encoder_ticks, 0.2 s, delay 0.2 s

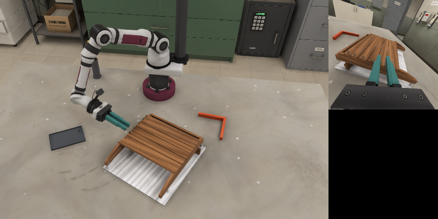R joints 46 59 95 28 106 -21, 377 -83 117, 35 90 -25, 93 -31 19, 14. Camera 1176 185 997, -72 -10 -69, -13 99 0
2572,2722,3131,2370,3249,1804,14

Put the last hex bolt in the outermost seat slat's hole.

2558,2692,3014,2220,3226,1634,18
